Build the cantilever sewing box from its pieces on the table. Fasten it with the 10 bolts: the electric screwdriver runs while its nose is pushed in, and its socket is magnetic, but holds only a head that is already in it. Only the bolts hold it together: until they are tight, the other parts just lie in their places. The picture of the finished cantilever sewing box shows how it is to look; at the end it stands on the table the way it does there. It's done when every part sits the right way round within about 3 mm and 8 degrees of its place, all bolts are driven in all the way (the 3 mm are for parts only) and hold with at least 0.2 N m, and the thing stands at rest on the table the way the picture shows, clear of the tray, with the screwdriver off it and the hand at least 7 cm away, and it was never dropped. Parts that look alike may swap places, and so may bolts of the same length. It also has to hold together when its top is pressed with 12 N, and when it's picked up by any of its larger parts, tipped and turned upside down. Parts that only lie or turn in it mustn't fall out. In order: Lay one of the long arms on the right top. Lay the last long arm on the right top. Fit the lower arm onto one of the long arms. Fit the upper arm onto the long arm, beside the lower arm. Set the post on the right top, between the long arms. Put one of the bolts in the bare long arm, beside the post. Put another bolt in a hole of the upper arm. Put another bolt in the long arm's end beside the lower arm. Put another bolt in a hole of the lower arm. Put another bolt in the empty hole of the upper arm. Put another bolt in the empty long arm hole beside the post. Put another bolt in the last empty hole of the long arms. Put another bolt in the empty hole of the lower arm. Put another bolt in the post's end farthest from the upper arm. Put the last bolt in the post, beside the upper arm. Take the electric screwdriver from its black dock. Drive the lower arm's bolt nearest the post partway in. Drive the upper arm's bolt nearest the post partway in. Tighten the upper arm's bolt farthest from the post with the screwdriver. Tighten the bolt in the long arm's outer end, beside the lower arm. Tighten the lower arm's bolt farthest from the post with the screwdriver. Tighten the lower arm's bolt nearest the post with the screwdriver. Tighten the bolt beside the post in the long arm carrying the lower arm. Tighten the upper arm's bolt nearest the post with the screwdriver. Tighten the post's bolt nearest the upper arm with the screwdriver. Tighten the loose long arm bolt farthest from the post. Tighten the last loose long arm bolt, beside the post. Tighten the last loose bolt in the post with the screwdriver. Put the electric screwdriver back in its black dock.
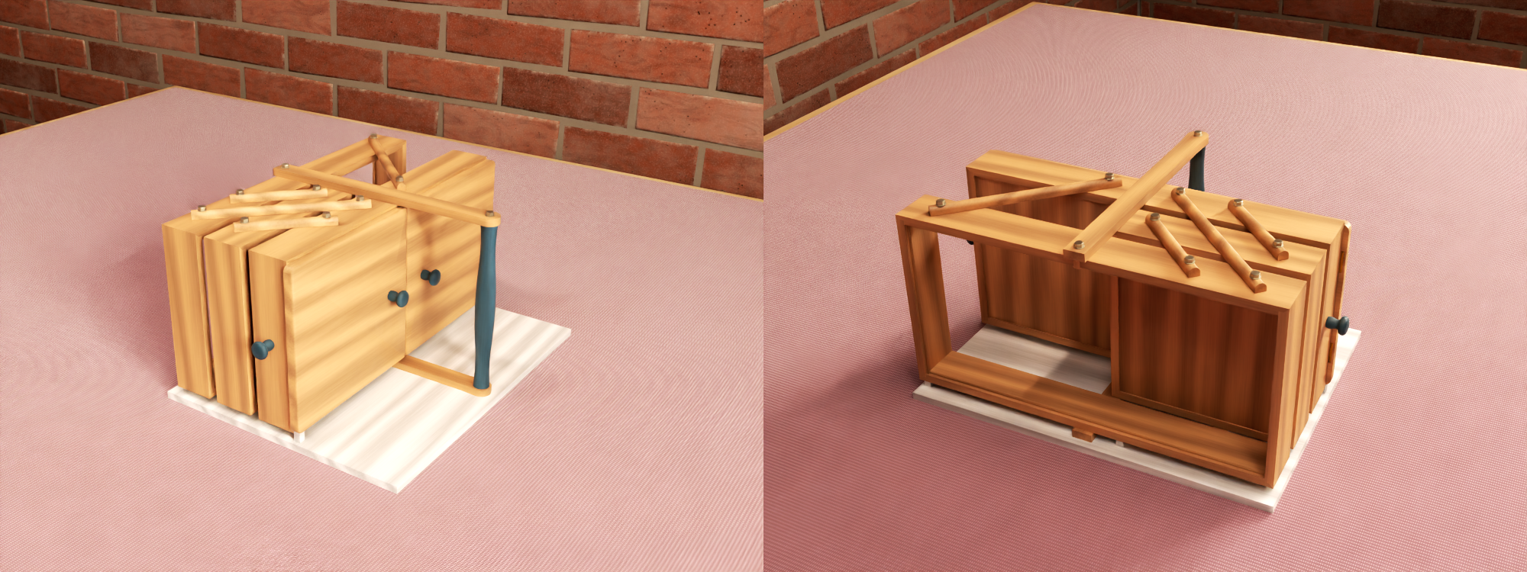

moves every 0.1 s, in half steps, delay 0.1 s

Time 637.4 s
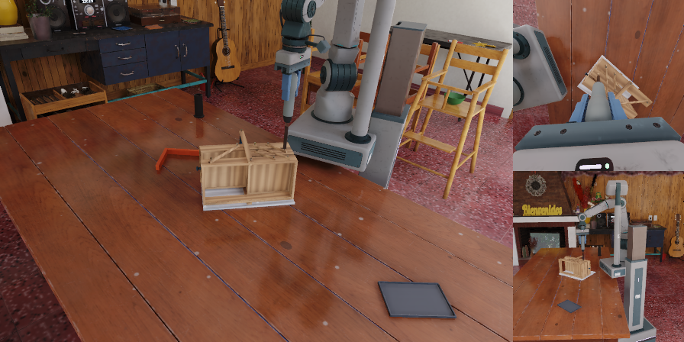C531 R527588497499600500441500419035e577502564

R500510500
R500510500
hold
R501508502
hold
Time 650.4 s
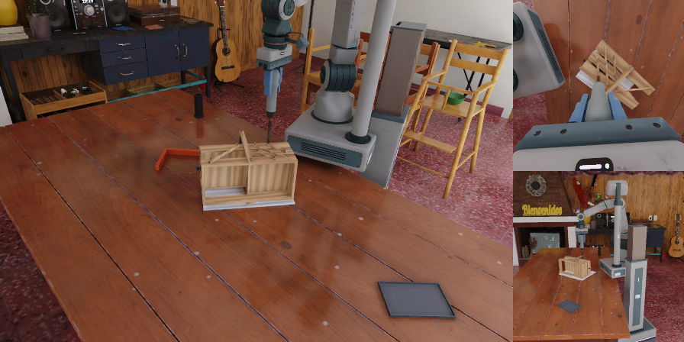C531 R515589506500600500441500419035e575502564

R499506503
hold
R503508501
R502508499
hold
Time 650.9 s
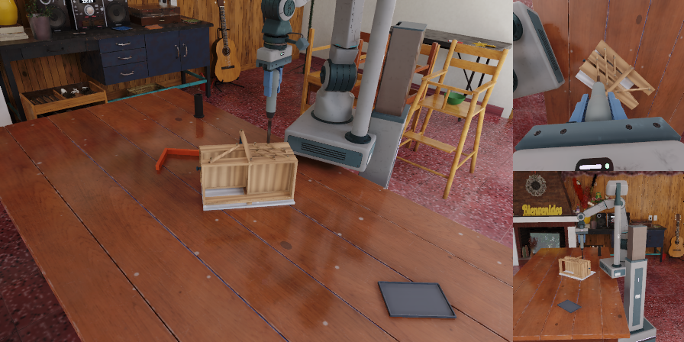C531 R515589505499600500441499419035e575502564

hold
hold
hold
hold
hold
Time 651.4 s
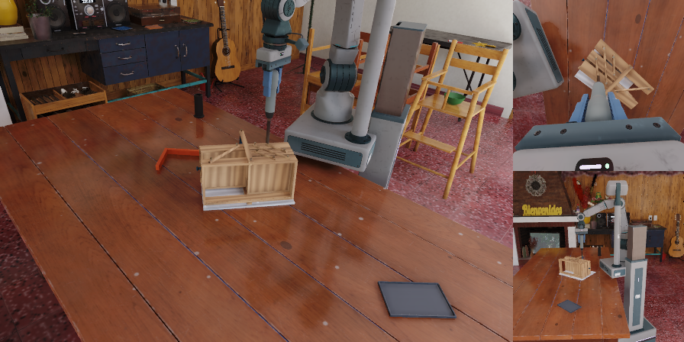C531 R515589506499600501441500419035e575502564

R502504499
R501500502
R503494503
R502492499
R501484502
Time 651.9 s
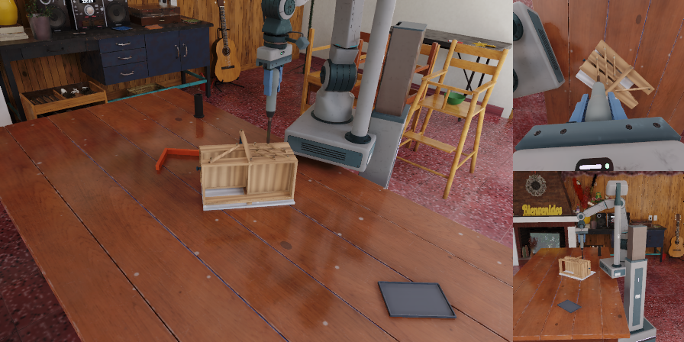C531 R515588506499600501441500419035e575502565

R499474503
R497470503
R495472504
R497480503
hold
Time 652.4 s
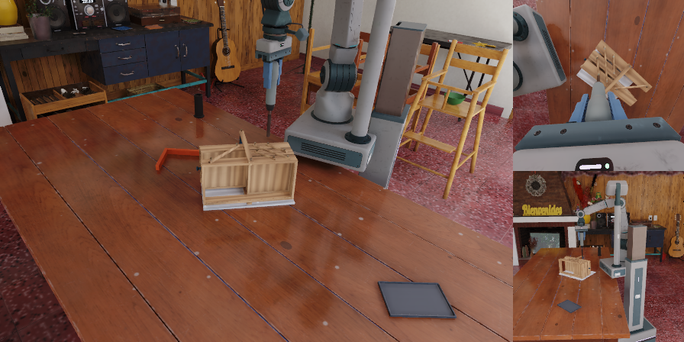C531 R514582506500600501441500419035e575502567

hold
R500498500
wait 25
R500504500
R502514499
R504524499
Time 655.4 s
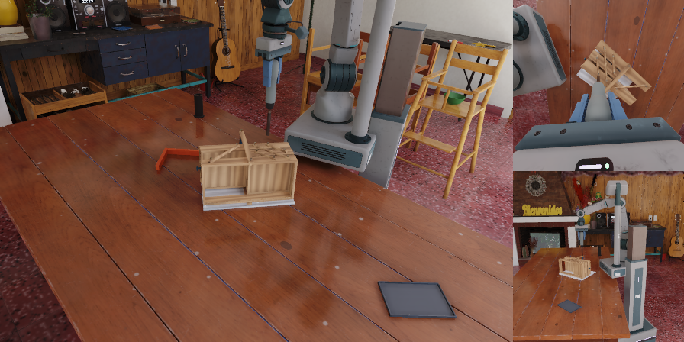C531 R514583506500600501441500419035e575502566

R503526497
R502520499
R502516499
R503510501
R501506502
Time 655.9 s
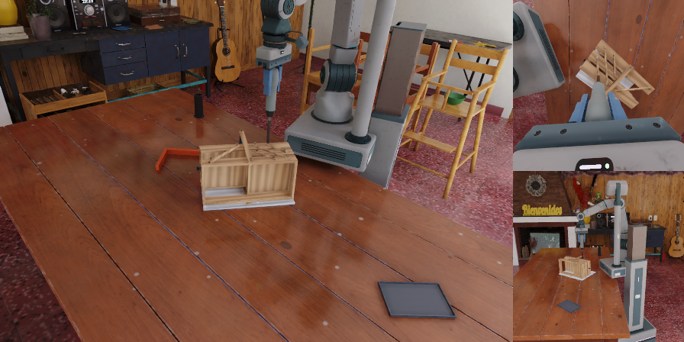C531 R515588506499600501441500419035e575502565

R500506500
R500506500
R500506500
hold
R500504500
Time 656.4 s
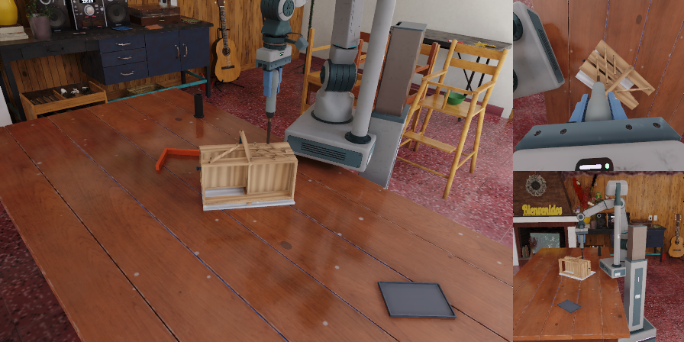C531 R515589506500600500441500419035e575502564

hold
R502504499
hold
hold
hold
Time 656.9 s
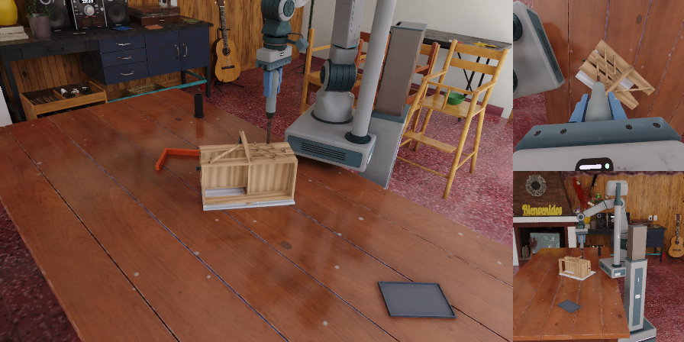C531 R515589506499600501441500419035e575502564

hold
hold
R500504500
R501508502
R501510502
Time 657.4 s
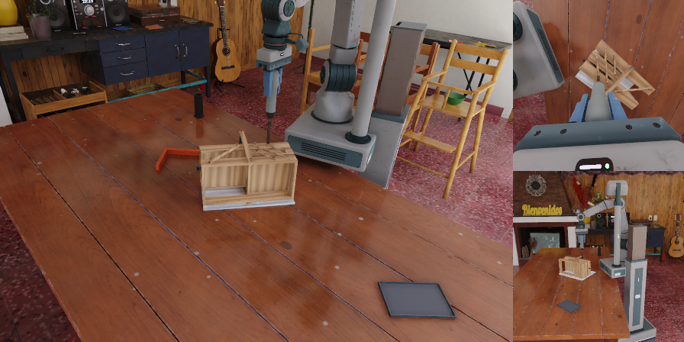C531 R515589506499600501441500419035e575502564

R500510500
hold
R502508499
R502508499
hold
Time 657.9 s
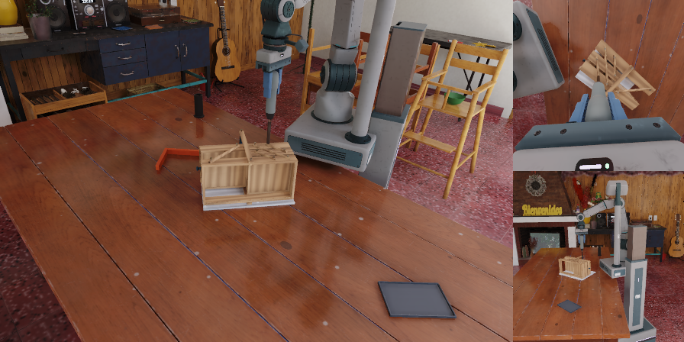C531 R515590506499600501441500419035e575502564

R500508500
hold
hold
hold
hold
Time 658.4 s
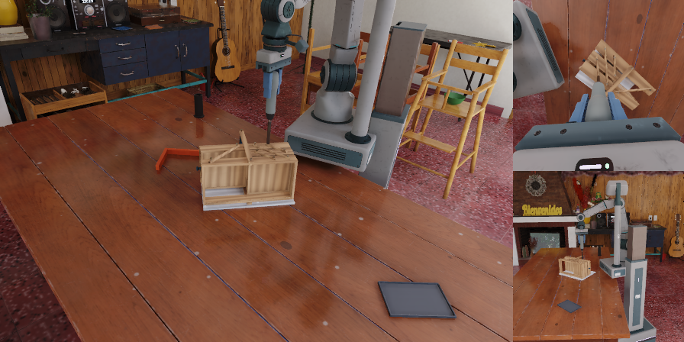C531 R515590506499600501441500419035e575502564

hold
hold
hold
hold
hold
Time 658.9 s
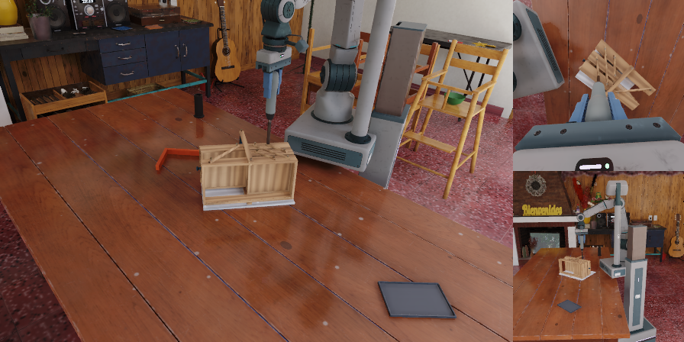C531 R515590506499600501441500419035e575502564

hold
hold
hold
hold
hold
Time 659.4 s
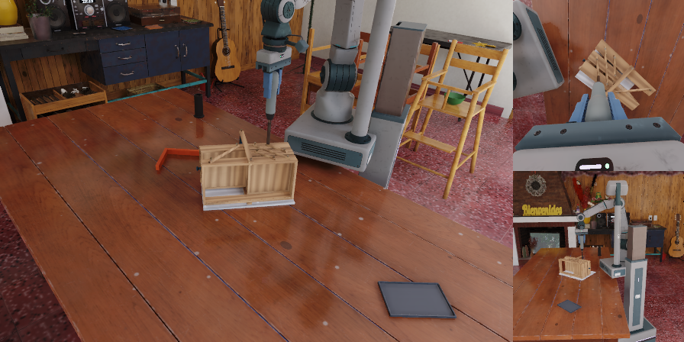C531 R515590506499600501442500419035e575502564

hold
hold
hold
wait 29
R501490502
R499462503
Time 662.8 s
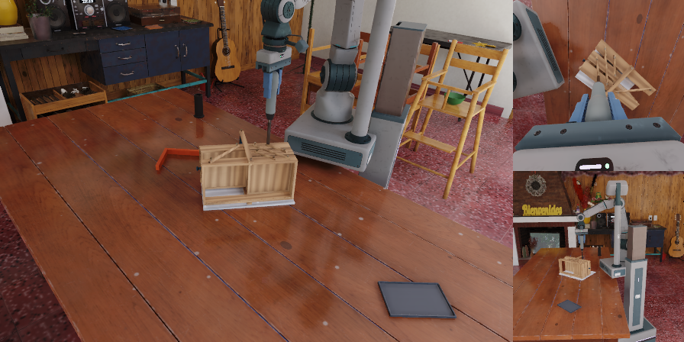C531 R515589506500600501441500419035e575502564

R499446503
R500446500
R493470498
R479492495
R462502495
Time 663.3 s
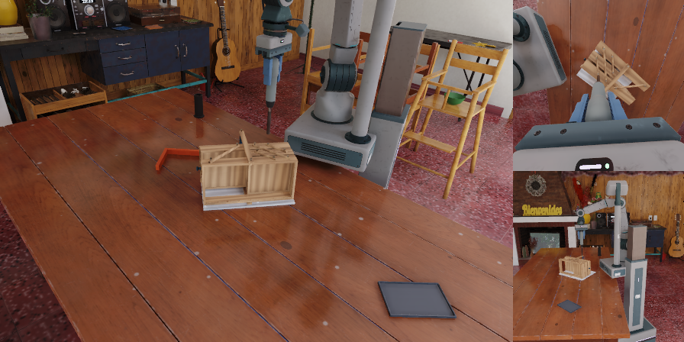C531 R513581506500600501441500419035e574502566

R454506496e495510451
R456504497
R469502497
R480500499
hold
